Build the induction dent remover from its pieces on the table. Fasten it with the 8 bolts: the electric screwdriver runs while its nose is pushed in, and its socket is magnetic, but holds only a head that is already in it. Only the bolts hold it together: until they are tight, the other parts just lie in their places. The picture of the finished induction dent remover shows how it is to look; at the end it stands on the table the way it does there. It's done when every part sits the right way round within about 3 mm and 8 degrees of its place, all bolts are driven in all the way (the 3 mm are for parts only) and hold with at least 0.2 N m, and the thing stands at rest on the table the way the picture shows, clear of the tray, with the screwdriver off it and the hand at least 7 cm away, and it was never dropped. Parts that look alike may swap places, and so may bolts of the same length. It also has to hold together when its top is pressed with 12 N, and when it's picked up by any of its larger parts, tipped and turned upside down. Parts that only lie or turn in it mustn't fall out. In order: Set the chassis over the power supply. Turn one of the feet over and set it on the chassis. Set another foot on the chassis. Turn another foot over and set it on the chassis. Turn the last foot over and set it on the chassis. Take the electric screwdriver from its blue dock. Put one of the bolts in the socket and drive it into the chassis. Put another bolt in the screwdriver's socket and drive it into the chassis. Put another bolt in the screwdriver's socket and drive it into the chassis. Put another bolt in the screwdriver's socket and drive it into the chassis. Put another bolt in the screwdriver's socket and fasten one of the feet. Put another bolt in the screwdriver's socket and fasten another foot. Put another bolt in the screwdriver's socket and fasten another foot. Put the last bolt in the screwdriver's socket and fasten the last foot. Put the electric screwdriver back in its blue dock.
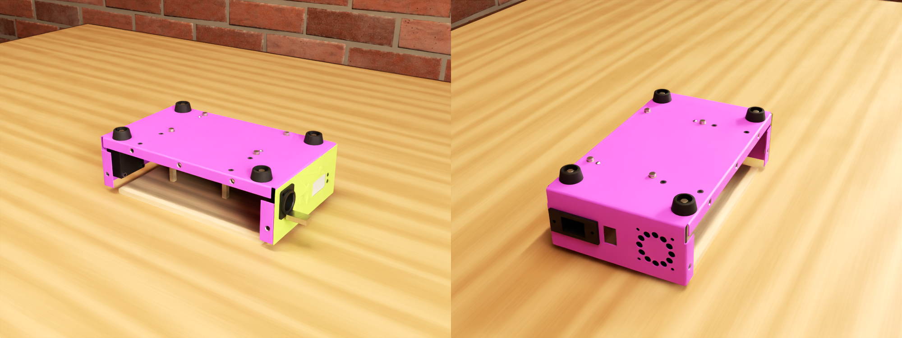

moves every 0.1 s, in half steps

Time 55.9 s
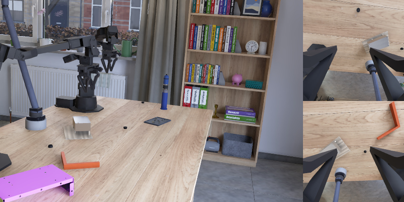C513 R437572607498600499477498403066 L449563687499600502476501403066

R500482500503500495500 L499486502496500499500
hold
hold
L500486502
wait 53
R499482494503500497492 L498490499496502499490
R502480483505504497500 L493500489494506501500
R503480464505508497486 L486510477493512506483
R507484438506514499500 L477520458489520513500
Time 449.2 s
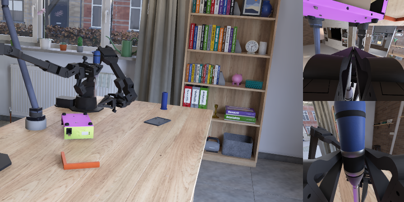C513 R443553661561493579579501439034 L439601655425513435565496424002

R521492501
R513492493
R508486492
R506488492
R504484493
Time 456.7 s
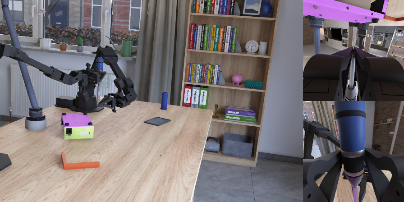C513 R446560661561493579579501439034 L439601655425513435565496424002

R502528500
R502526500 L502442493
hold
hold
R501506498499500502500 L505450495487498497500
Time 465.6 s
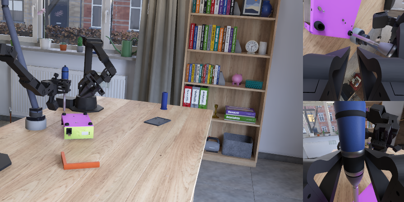C513 R401575672535492593594502465034 L414596676432567470446426460013

hold
hold
hold
hold
hold
R496474501
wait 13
R494474500
hold
R493476498
R493476498
R494478500
hold
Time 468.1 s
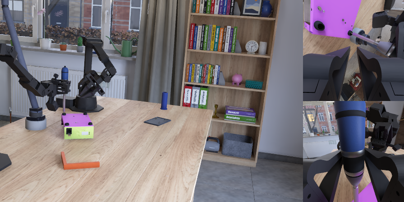C513 R401576672535493593594502465034 L414596676432567470446426460013

R497474505
R498470507509498496500
R498468509
hold
R500466508509500496500
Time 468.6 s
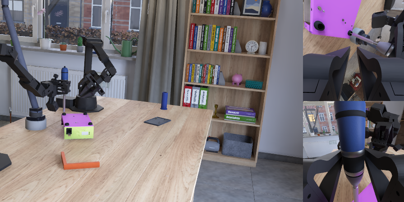C513 R401576672535492593594501465034 L414596676432567470446426460013

hold
hold
hold
R496462501
R495458495
R492456494
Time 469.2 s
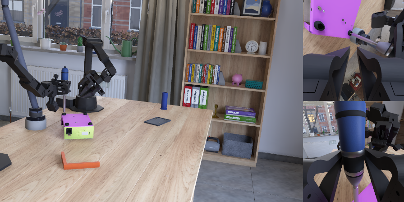C513 R401576672535492593594501465034 L414596676432567470446426460013

hold
R492456492
hold
R494456500
R496458507
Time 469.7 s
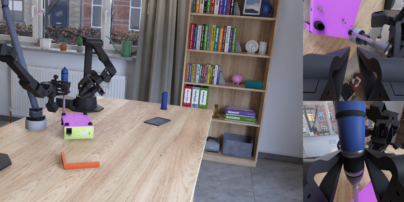C513 R401577672535493593594501465034 L414596676432567470446426460013

R496458509
hold
hold
hold
hold
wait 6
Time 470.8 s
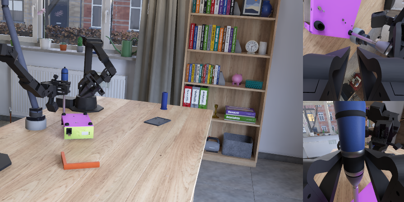C513 R401577672535493593594501465034 L414596676432567470446426460013

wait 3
R498462509509498496500
R496464509
R496466509
R498470509
hold
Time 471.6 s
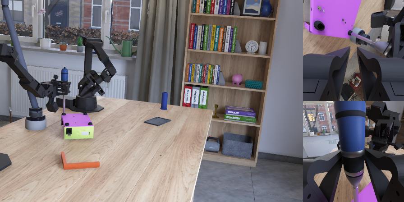C513 R401577672535493593594501465034 L414596676432567470446426460013

R498466509
hold
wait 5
R498464509
hold
hold
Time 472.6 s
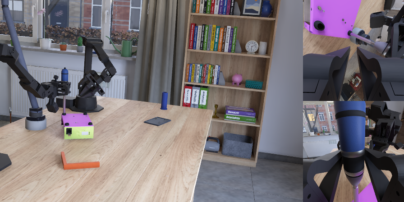C513 R401578673535493593594501465034 L414596676432567470446426460013

R498464509
hold
R497460503
R495456497
R495456495
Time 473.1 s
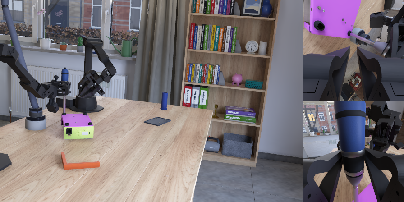C513 R401578673535493593594501465034 L414596676432567470446426460013

hold
R494456493
hold
R496462499
R499466504
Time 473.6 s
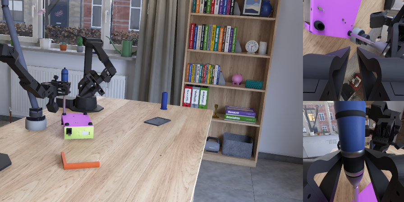C513 R401578673535493593594501465034 L414596676432567470446426460013

R500466506
R500466508
hold
R500464508
R498460500
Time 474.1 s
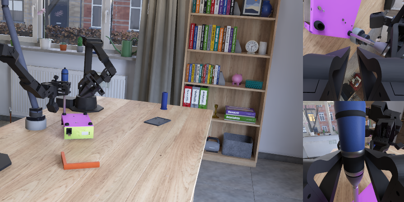C513 R401578673535492593594501465034 L414596676432567470446426460013

R495456497
R495456495
R494456493
hold
hold
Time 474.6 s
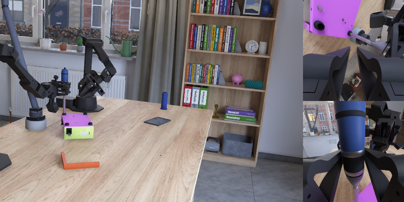C513 R401578673535493593594501465034 L414596676432567470446426460013

hold
hold
hold
hold
hold
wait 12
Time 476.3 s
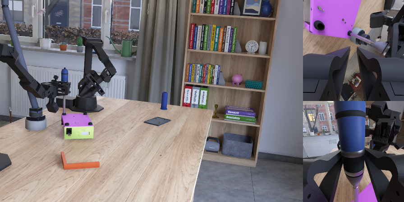C513 R401578673535493593594501465034 L414596676432567470446426460013

hold
hold
hold
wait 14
L505486497495502495503
L519492493492502494500
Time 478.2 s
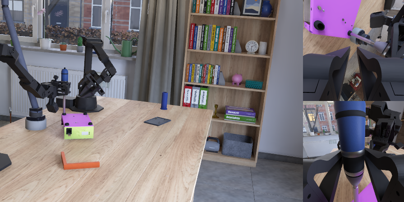C513 R401578673535493593594501465034 L414596676432567470445426460015

L538498488491504488496
L562504485487506483500
R495462497508500498500 L586512483485508475500
R498472500506500499500 L608516486484514467500
R499482504504500499500 L625520487484518459500
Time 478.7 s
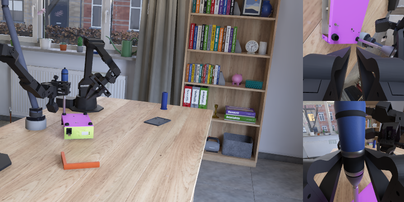C513 R401578673535493593594501465034 L424599675438573470435431468011

R497492505502498500500 L640522492485520456500
R497500505500498500500 L649526496486522454503
R497508505498500500500 L655526503489522455500
R499516504497500503500 L658526512491522455496
R499522504495500503500 L656524521493524456500
